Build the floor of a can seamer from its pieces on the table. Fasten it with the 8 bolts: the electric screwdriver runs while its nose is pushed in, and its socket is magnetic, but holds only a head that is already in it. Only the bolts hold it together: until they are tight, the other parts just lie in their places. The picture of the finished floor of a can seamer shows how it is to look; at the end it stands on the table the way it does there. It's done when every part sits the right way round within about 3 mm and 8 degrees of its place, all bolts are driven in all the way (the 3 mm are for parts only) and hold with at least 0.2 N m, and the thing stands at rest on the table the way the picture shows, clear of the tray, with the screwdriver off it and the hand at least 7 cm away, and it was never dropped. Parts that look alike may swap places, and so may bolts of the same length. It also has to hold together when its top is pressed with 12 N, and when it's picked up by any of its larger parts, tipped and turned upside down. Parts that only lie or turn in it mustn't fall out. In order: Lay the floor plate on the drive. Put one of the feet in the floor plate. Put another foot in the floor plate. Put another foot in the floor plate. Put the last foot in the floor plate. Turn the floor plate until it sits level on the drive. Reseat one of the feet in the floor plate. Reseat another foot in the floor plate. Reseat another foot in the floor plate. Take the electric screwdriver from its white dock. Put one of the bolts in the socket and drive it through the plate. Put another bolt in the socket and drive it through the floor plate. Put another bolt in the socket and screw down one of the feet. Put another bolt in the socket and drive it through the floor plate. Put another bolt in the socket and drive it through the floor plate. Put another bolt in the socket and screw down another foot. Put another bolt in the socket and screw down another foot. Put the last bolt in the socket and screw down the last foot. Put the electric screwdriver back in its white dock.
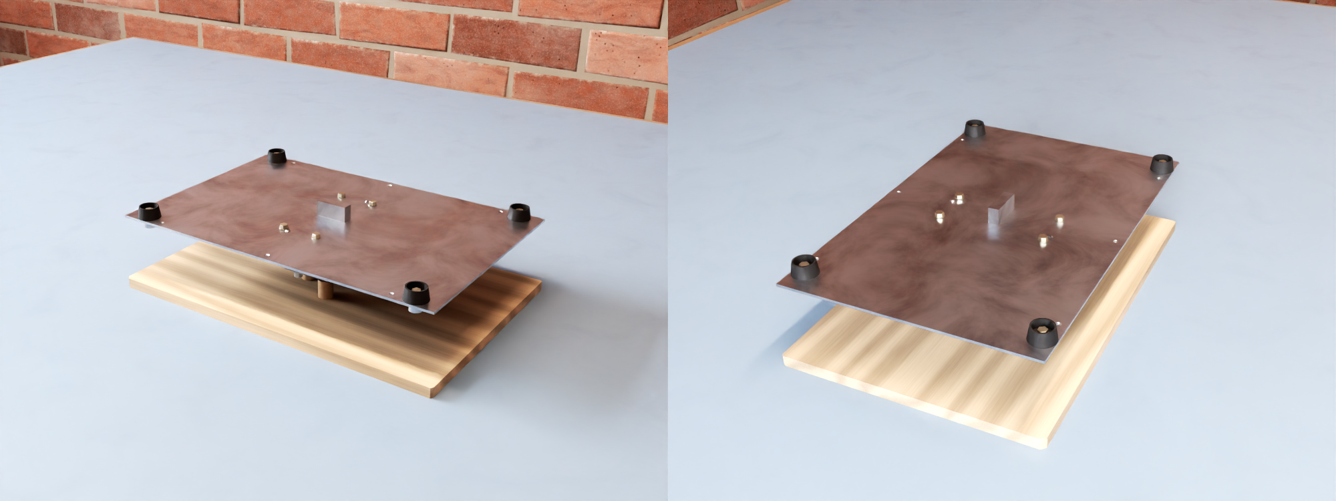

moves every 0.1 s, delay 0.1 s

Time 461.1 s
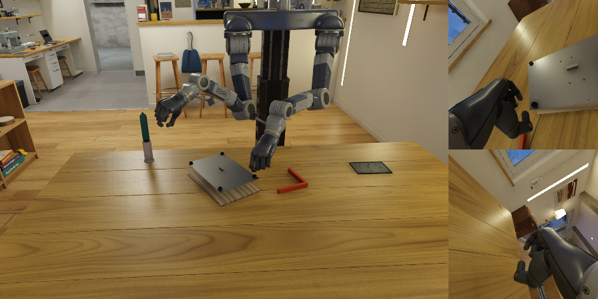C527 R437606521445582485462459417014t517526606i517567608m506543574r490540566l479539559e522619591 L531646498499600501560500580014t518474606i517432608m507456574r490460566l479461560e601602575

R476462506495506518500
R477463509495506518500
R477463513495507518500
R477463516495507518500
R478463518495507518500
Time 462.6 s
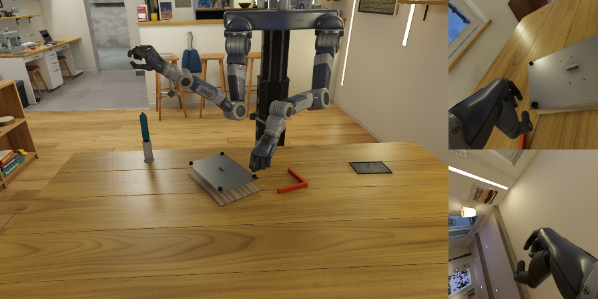C527 R408550555402481502514425435014t517526606i517567608m506543574r490540566l479539559e511622602 L531646498499600501560500580014t518474606i517432608m507456574r490460566l479461560e601602575

R509510528512493522500
R511526522515490517500
R512538517517489511500
R512544514518489506500
R510546512518490501500
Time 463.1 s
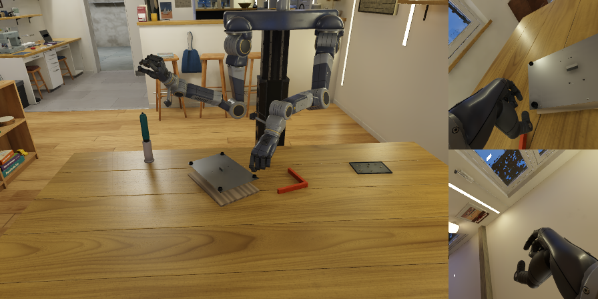C527 R414564565412458476543453423014t517526606i517567608m506543574r490540566l479539559e515625618 L531646498499600501560500580014t518474606i517432608m507456574r490460566l479461560e601602575

R509546511517492499500
R508545511516493497500
R508545512515494496500
R508544512515495496500
R507544511516495495500
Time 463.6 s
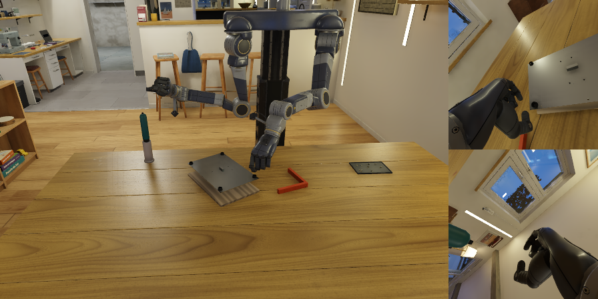C527 R418589570415473454552474418014t517526606i517567608m506543574r490540566l479539559e521625621 L531646498499600501560500580014t518474606i517432608m507456574r490460566l479461560e601602575

R506545511516496495500
R506545511516496495500
R505544512517496496500
R503542512518497497500
R501542512519497498500
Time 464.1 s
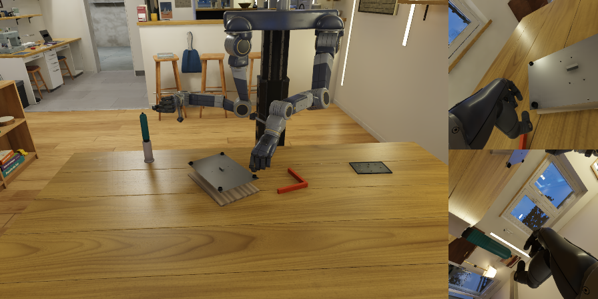C527 R421615575417496444556496418014t517526606i517567608m506543574r490540566l479539559e522625621 L531646498499600501560500580014t518474606i517432608m507456574r490460566l479461560e601602575

R499537511518497499500
R498528509514498499500
R498516506509499500500
R500506503
R501501501501500500500
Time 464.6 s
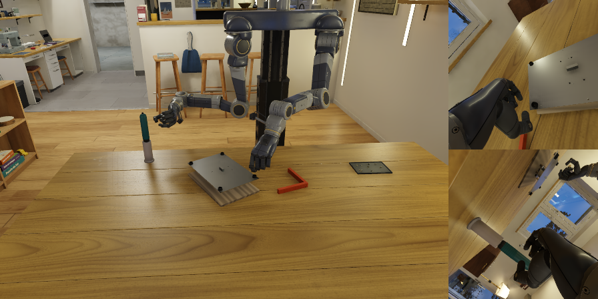C527 R420629579419509442559514421014t517526606i517567608m506543574r490540566l479539559e519625619 L531646498499600501560500580014t518474606i517432608m507456574r490460566l479461560e601602575

hold
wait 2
Rt500500501i500501501
Rt501496507i499507509m500501505r500499503
Rt501483516i499519516m499506527r500499519l501498510
Rt500472517i501532515m498532546r498521547l500506535
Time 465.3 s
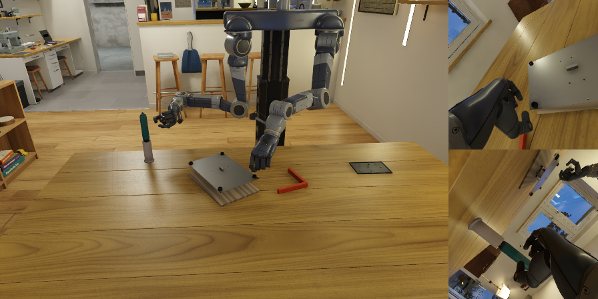C527 R420629579419509442559514421024t518521614i516576617m506543583r490538571l479538561e519625619 L531646498499600501560500580014t518474606i517432608m507456574r490460566l479461560e601602575

Rt499470511i503527508m498554543r497555552l496536548
Rt498477502i505515501m498550524r497561535l492564532
Rt498489498i503506498m501530505r500547509l493553511
Rt498495499m501516500r500518499l498529496
Ri501503499r500509498l500510496
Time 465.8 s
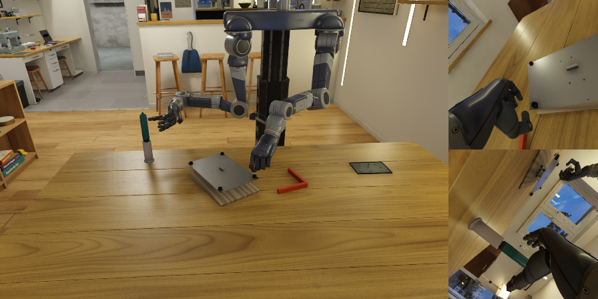C527 R420629579419509442559514421096t516489623i520602625m504601625r488602623l472598606e519625619 L531646498499600501560500580014t518474606i517432608m507456574r490460566l479461560e601602575

Rl500507496
hold
hold
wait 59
R496499496
R487501488
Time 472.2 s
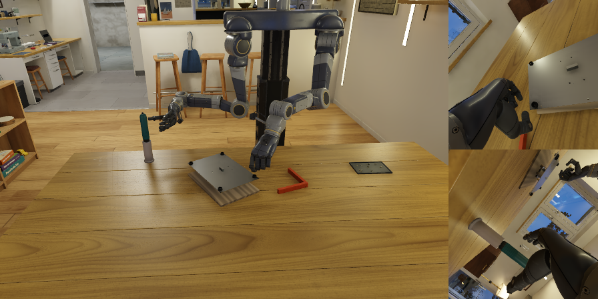C527 R420629579419509442559514420096t515488623i521604625m504606626r487606621l473602604e518625619 L531646498499600501560500580014t518474606i517432608m507456574r490460566l479461560e601602575

R481502482
R478503479
R477503478501500500500
R478503479
R480502480
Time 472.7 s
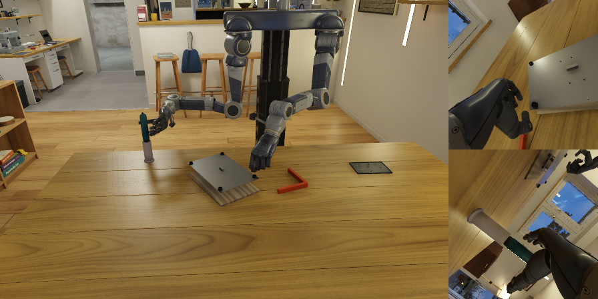C527 R408631568419510441559514421096t515488623i521604625m504606626r487606621l473602604e507624614 L531646498499600501560500580014t518474606i517432608m507456574r490460566l479461560e601602575

R483502482
R486501486
R490501489
R492501491
R493500492
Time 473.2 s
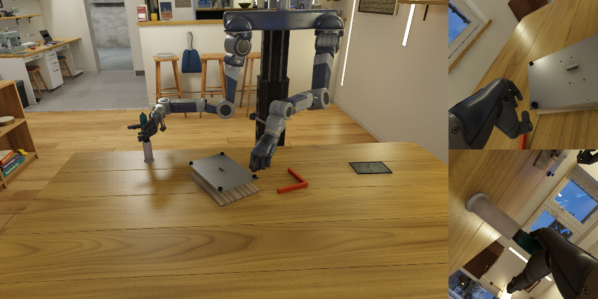C527 R400632559419510442559514421096t515488623i521604625m504606626r487606621l473602604e500622610 L531646498499600501560500580014t518474606i517432608m507456574r490460566l479461560e601602575

R495500495
R498499498
hold
hold
hold
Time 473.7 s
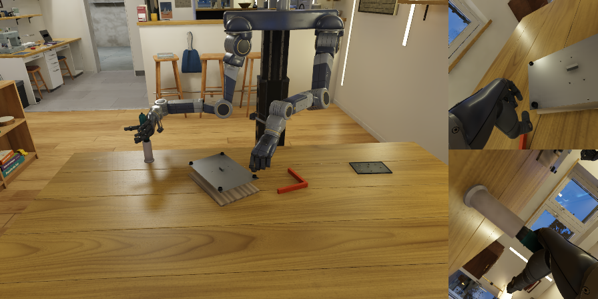C527 R398633557419510442559514421096t515488623i521604625m504606626r487606621l473602604e498622609 L531646498499600501560500580014t518474606i517432608m507456574r490460566l479461560e601602575

hold
Rt501502501i500495501m500499500
Rt506518504i500465500m500480499r500491502l500501499
Rt513543500i499439477m501446480r501456495l501480506
Rt516564487i499444446m501438454r502435469l505447496
Rt512554481i499474443m500458443r503443444l506437466
Rt507533481i500498464m500485462r502474444l504459444
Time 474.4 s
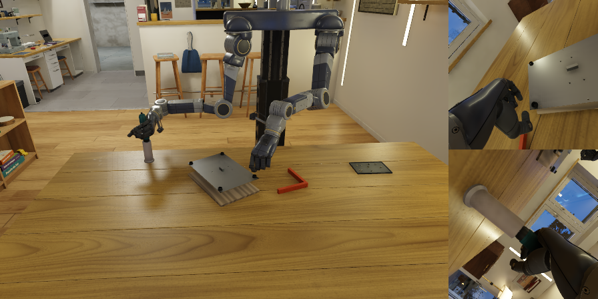C527 R398633557419510442559514421000t532548617i520538579m505541584r489541593l478548601e498622609 L531646498499600501560500580014t518474606i517432608m507456574r490460566l479461560e601602575

Rt502516487i500504487r500496467l499490457
Rt502506494i500503491m500500493r500502487l499502482
Rt500503496i500504491m500500493r500503488l499504487
Rt500503497i501504490m501501492r500503487l500504486
Ri501505490m501501491r500504486l501504485
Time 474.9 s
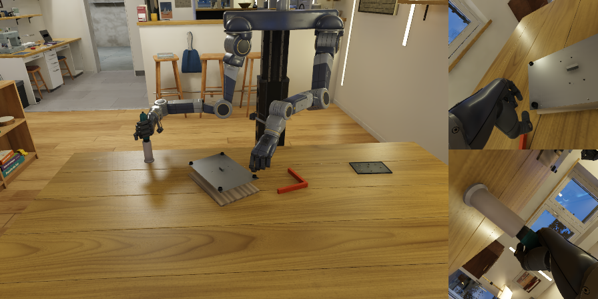C527 R397633556419509442559514421000t534561605i520538571m505539573r490535570l478534568e498622609 L531646498499600501560500580014t518474606i517432608m507456574r490460566l479461560e601602575

Rt500503498i501506489m501501490r500504485l501505484
Rt500503498m500502489r500505485l501506483
Ri501507488m500502488r500506484l500507482
Rt500503498m500503487r500507483
Rl500506482
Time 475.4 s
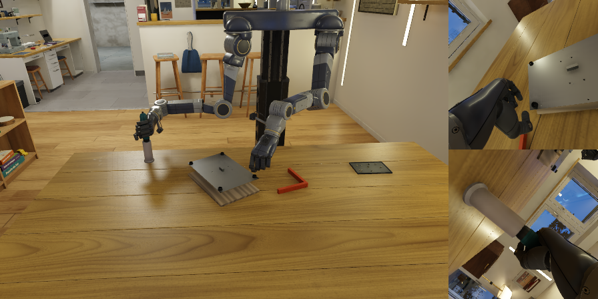C527 R397633556419509442559514420000t535562604i520538570m505538571r490535569l478534567e498622609 L531646498499600501560500580014t518474606i517432608m507456574r490460566l479461560e601602575

Ri500507488m500504487r500508482l500508480
Rm500504486r499508483
Ri500507487
Rm500505485r499508482
Rl499509479
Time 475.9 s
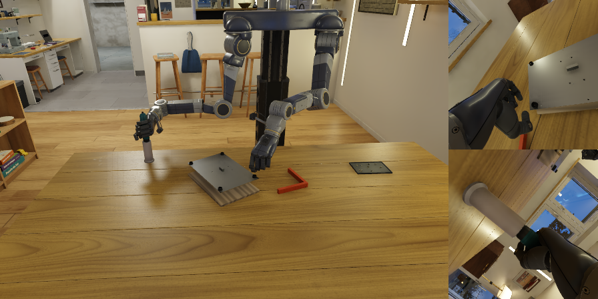C527 R397633556419509442559514420000t535563603i520537569m505537571r490534568l479532566e498622609 L531646498499600501560500580014t518474606i517432608m507456574r490460566l479461560e601602575

Rm500505485l499509480
Rm500505484r500508481
Rl499509479
hold
Rm500505484r500508480
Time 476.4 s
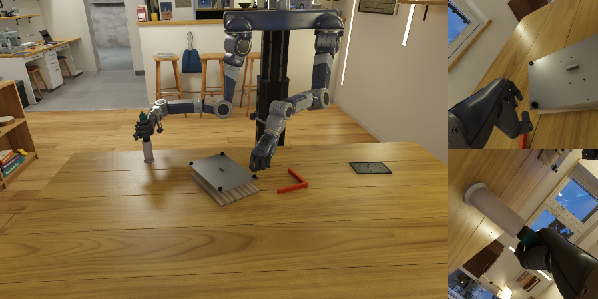C527 R397632556419509442559514420000t535563603i520537569m505537570r491533568l479531566e498622609 L531646498499600501560500580014t518474606i517432608m507456574r490460566l479461560e601602575

Rl499510478
hold
Rr499509479
hold
Rl499511479
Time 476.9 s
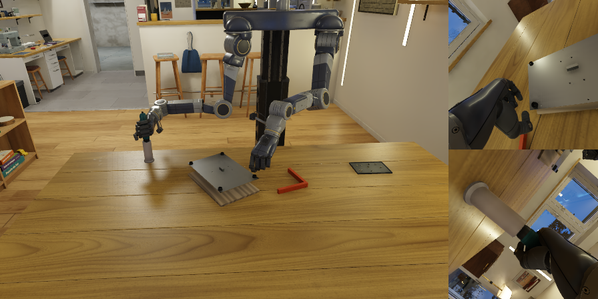C527 R397632556419509442559515420000t535562603i520536568m506535569r491531566l479529565e498622609 L530646498499600501560500580014t518474606i517432608m507456574r490460566l479461560e601602575

hold
hold
hold
hold
Ri500509490l499512479
hold
hold
hold
hold
Rl499511480
hold
Ri499509490m499506486
hold
hold
hold
Rm499507486
hold
Ri500509491r498510481l498511480
hold
hold
Rm500507487l499511481
hold
hold
hold
Rr499510481
hold
Rl498511481
hold
hold
Ri501509491
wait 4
Ri500509491
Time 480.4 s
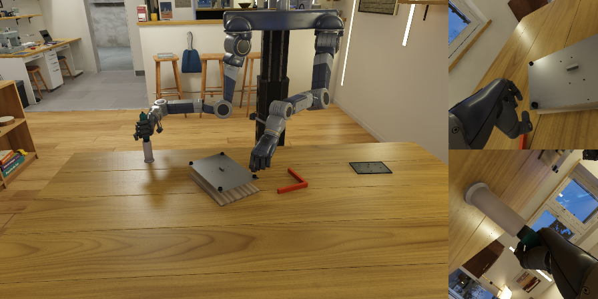C527 R397633556419509442559515421000t535563603i520536568m506536569r491531566l479529565e498622609 L531646498499600501560500580014t518474606i517432608m507456574r490460566l479461560e601602575

hold
Rl499511481
hold
Rm499507487
R503498503
R503493502l498511481
R503487501r499510481
R502482500
R501479499
R500474499
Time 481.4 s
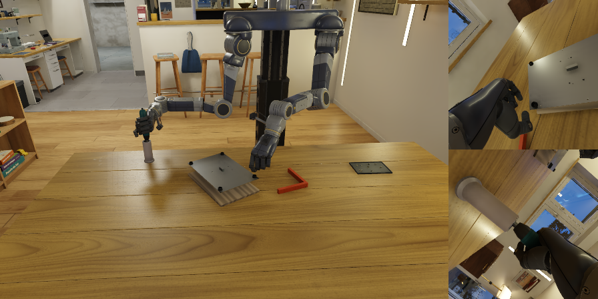C527 R397626556419509442559515421000t535563603i520536568m505536569r491531566l479529565e498621609 L531646498499600501560500580014t518474606i517432608m507456574r490460566l479461560e601602575

R500470499
R501466500
R501464500499500499500
R501464500
R501466500
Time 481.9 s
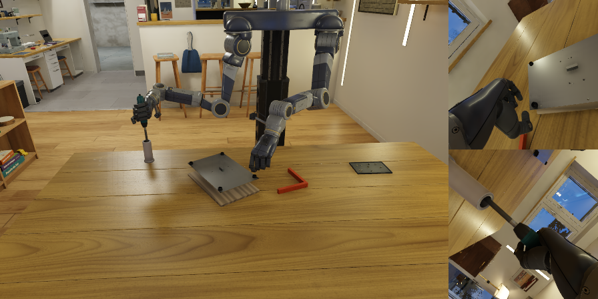C527 R397609556420509441560515421000t535563603i520536568m505536569r491531566l479529565e494620607 L531646498499600501560500580014t518474606i517432608m507456574r490460566l479461560e601602575

R501472501
R501480502
R501489501
hold
hold
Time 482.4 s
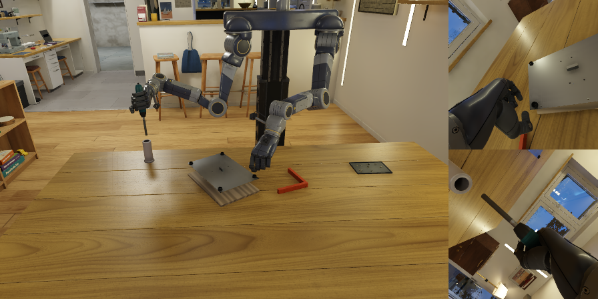C527 R397601555420509441559514421000t535563603i520536568m505536569r491531566l479529565e491619606 L531646498499600501560500580014t518474606i517432608m507456574r490460566l479461560e601602575

Ri500510492
R501499502
Rm500507487
hold
R501498501501500499500
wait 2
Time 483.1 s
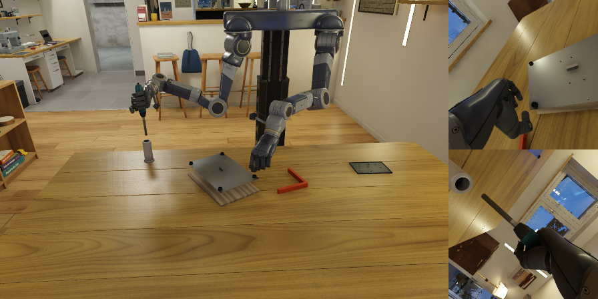C527 R397601556420510441559514421000t535563603i520537569m506536569r491531566l479529565e491619606 L531646498499600501560500580014t518474606i517432608m507456574r490460566l479461560e601602575

hold
hold
Ri500509491
Rm499507487
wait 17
Rl499511481
Rr498510482
hold
hold
hold
Rl498511481
hold
hold
Ri501509491
hold
Rr499510482
hold
hold
hold
hold
Ri500509491
Rm500507488
hold
hold
hold
hold
hold
hold
hold
hold
hold
Rm499507487
hold
hold
hold
hold
hold
hold
hold
Rl499511482
hold
hold
hold
hold
hold
Rl498511481
hold
hold
hold
hold
Rm500507487r499510481
hold
hold
hold
hold
hold
hold
hold
hold
hold
hold
R502499501 L502499501t500497500i500502500
R511500504504501506500m499507487 L511500504501498500500t500495500i501505500
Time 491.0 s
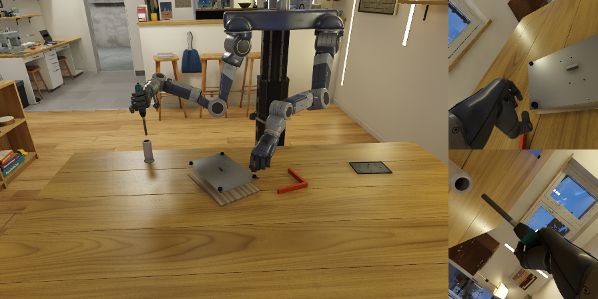C527 R397601556420510441559514421000t535563603i520537569m506536569r491531566l479529565e491619606 L531646498499600501560500580014t518474606i517432608m507456574r490460566l479461560e601602575

R524501508508502515500 L524501507501495499500
R537503511512501521500 L534503510501493499500i501505500
R545504511514499524500 L538503512502493499500i500505500
R548506508514496523500 L542504512502492499500t500499500
R548508504513493521500 L545504512502491499500t500498500
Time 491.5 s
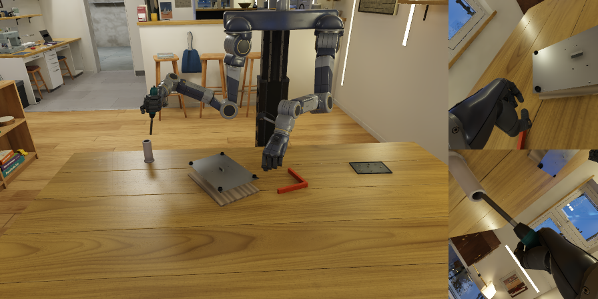C527 R414602560419493442549547427000t535563603i520537569m505536569r491531566l479529565e512625617 L546647502500600503551497586005t518468606i518439608m507456574r490460566l479461560e610611583

R547509501512490518500 L547505513503491499500
R546509500510487516500r498510481 L548504513503491499500t500499499i500502499m500500499r500500499l500500499
R546510498509485514500 L548504513502491498500m500500497r500500497l500500498
R546512496508483513500 L547505514502491498500i500502499l500500497
R546512495507481512500 L547505514503491498500t500499500m500500497r500500497
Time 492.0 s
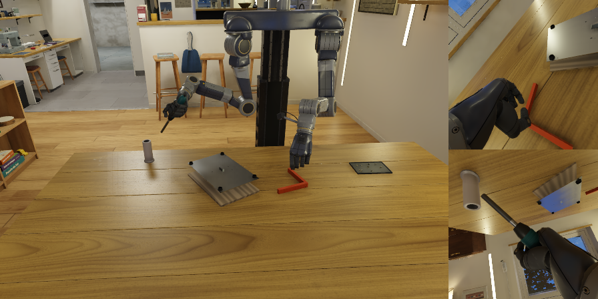C527 R440608558438483424542575449000t535563603i520537569m505536569r491531566l479529565e531623629 L571650509501600507535493593002t518467606i518442607m507456572r490459564l479461558e619619595

R545510494505480511500 L548505514503491498500t500499501i500499501m499500503r500500503l500500502
R544511494504479510500 L548505513502491499500m499500502r500500502l500500502
R544512493504477510500 L548505513502491499500
R543512492503476510500 L548504513503491498500m500500501r500500501l500500501
R543512491502476510500 L547504513503491498500
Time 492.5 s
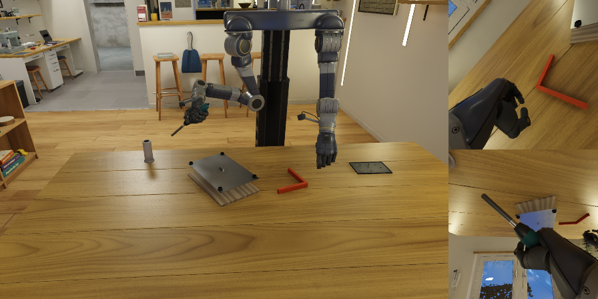C527 R466615554476480405540587472000t535563603i520537569m505536569r491531566l479529565e538620636 L597653516501599512518488598002t518466607i519441608m506457573r490460565l479461559e623623607

R542513491501475510500 L547504513502491499500
R542512490500474510500 L548505513502491499500
R542511490499474510500 L547505513502491498500
R542512490498474510500 L547505513503491498500
R543512491498474510500r499510481 L547504514503491498500
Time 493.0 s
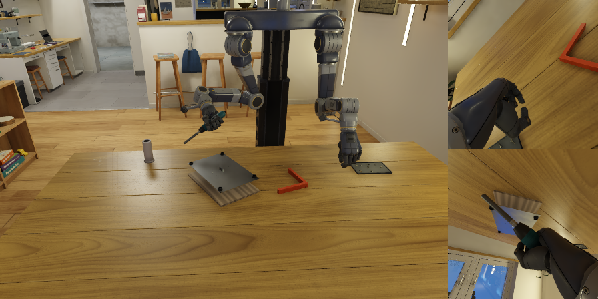C527 R491622548526479406532594488000t535563603i520537569m505536569r491531566l479529565e535620639 L623655523501599516501484599002t518466607i519441608m506457574r490460566l479461560e624624614

R544511492497473510500 L546504514502491499500
R544511493496473509500 L547504514502491499500
R544511493496473509500 L548504513502491498500
R544511493496474510500 L547505513502491498500
R544511494495474510500 L547505514502490498500
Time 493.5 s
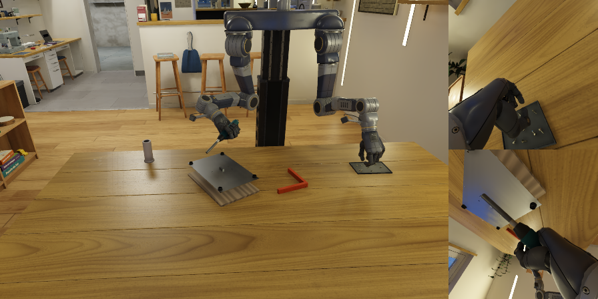C527 R517628544572481433519598493000t535563603i520537569m505536569r491531566l479529565e527622637 L649658530500598521484480597002t518466607i519441608m506457574r490460566l479461560e625624615

R545510496495474509500 L547505514502490499500
R545509498495474509500 L546504513502491499500
R545509501495475509500 L541504511502492498500
R546509502495475508500m500506487 L535503510502493498500
R546508504495476507500 L529502509502494499500
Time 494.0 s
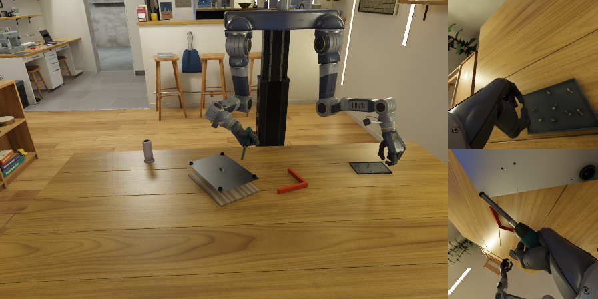C527 R543635544597490477508599489000t535563603i520537569m505536569r491531566l479529565e520624631 L673661537499597525467476591002t518466607i519441608m506457574r490460566l479461560e628623612

R547507506496477507500 L526501508501495499500
R547506509497478507500 L517501505
R546506512498479507500
R544506515499480506500 L501499501
R544505517500482505500
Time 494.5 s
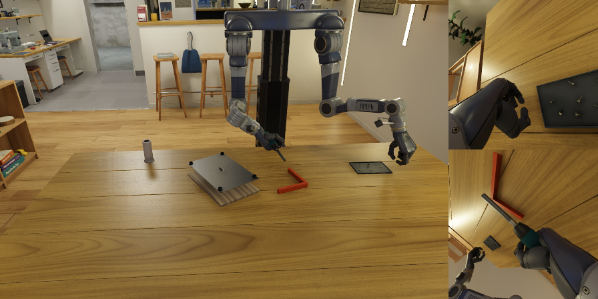C527 R569640550598501520502599486000t535563603i520537569m505536569r491531566l479529565e515625621 L682662539498597526462475589002t518466607i519441608m506457574r490460566l479461560e630623610

R544504520501483504500
R543504523503484504500 L499499501
R541503526505486504500r499511482
R540502529506487503500
R537502530506489502500
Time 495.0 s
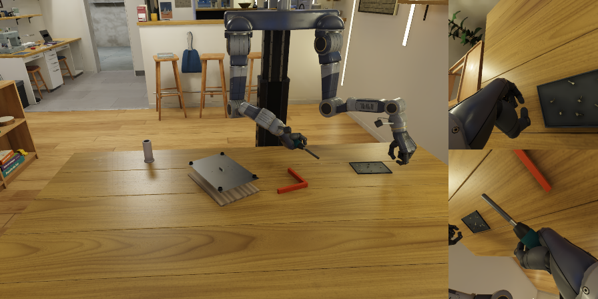C527 R593642563587505549499600492000t535563603i520537569m505536569r491531566l479529565e516624611 L682662539498597526462476589002t518466607i519441608m506457574r490460566l479461560e630623610

R534503529507491502500
R523509522506494501500
R511515512503497500500
R503511505
R499504501
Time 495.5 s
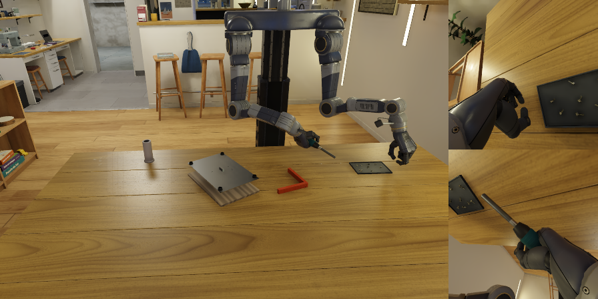C527 R606647575580500560498600502000t535563603i520537569m505536569r491531566l479529565e517623607 L683662539498597526462475589002t518466607i519441608m506457574r490460566l479461560e630623610

R498500501499500501500
hold
R499499501499500501500
hold
hold
